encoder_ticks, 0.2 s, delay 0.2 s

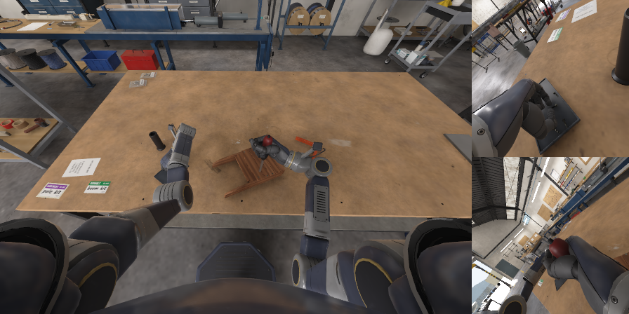R joints 0 4 12 99 90 -78 11, 429 -40 282, -23 97 3, 97 23 6, 0, tips 35 65 102, 20 39 67, 5 37 67, -9 32 63, -22 31 60. L joints -6 45 16 37 -44 -99 129, 528 322 5, 7 7 -99, 66 -75 -1, 0, tips 17 -36 106, 18 -58 108, 7 -43 74, -10 -40 66, -22 -39 59. Torso joints 608. Base. Head 0 55. Camera 107 0 698, 57 0 -82, 0 -100 0
2048,2098,2183,3176,3067,1164,2173,0,35,65,102,20,39,67,5,37,67,-9,32,63,-22,31,60,1984,2556,2236,2467,1544,919,3518,0,17,-36,106,18,-58,108,7,-43,74,-10,-40,66,-22,-39,59,608,0,0,2048,2047,2673

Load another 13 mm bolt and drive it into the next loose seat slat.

2048,2099,2183,3177,3063,1163,2174,0,34,68,100,21,46,55,6,43,58,-10,41,55,-22,40,48,1993,2569,2236,2421,1544,945,3538,0,17,-36,106,18,-58,108,6,-44,74,-10,-40,66,-21,-39,58,608,0,0,2048,2047,2673
